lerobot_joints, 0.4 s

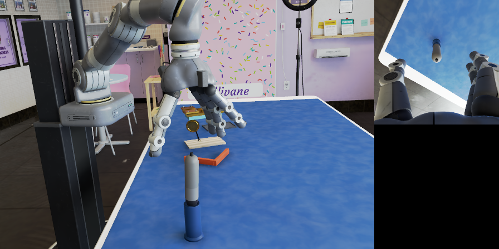R joints 35 57 -28 38 -11 109 -135, 586 -510 261, -1 1 -100, 66 75 0, 152, tips 0 -89 177, 30 87 179, 0 87 179, -30 124 158. Torso joints 704. Base. Camera 780 -1210 504, -26 92 -28, 96 26 -6
{"j1.pos": 34.9, "j2.pos": 57.2, "j3.pos": -28.2, "j4.pos": 37.6, "j5.pos": -11.4, "j6.pos": 108.5, "j7.pos": -135.2, "grip.pos": 100, "thumb_x.pos": 0.0, "thumb_y.pos": -88.8, "thumb_z.pos": 177.2, "index_x.pos": 30.3, "index_y.pos": 86.6, "index_z.pos": 178.9, "middle_x.pos": 0.0, "middle_y.pos": 87.0, "middle_z.pos": 179.2, "ring_x.pos": -30.3, "ring_y.pos": 123.9, "ring_z.pos": 157.7, "t1.pos": 704.5, "forward.pos": 0.0, "left.pos": 0.0, "turn_left.pos": 0.0}

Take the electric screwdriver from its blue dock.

{"j1.pos": 37.1, "j2.pos": 63.9, "j3.pos": -27.7, "j4.pos": 29.4, "j5.pos": -13.4, "j6.pos": 113.8, "j7.pos": -136.5, "grip.pos": 72, "thumb_x.pos": 0.0, "thumb_y.pos": -64.4, "thumb_z.pos": 183.1, "index_x.pos": 30.3, "index_y.pos": 67.2, "index_z.pos": 183.5, "middle_x.pos": 0.0, "middle_y.pos": 67.7, "middle_z.pos": 183.8, "ring_x.pos": -30.3, "ring_y.pos": 111.3, "ring_z.pos": 167.6, "t1.pos": 704.5, "forward.pos": 0.0, "left.pos": 0.1, "turn_left.pos": 0.0}
